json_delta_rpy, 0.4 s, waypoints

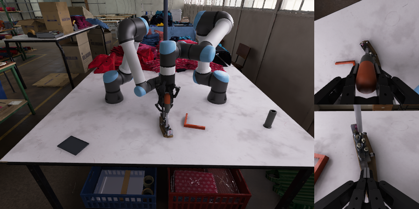R 348 -10 51, 69 0 -73, -1 -100 0, 0. L 474 8 237, 2 1 -100, -32 -95 -2, 35. Camera 1267 -17 686, -85 -3 -52, -3 100 -1

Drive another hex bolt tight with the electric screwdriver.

{"right": {"position": {"x": 0.0, "y": 0.0, "z": -4.9}, "rotation": {"roll": -0.1, "pitch": 0.5, "yaw": 0.1}}, "left": {"position": {"x": -0.2, "y": -0.1, "z": -3.0}, "grip": 0.30}}
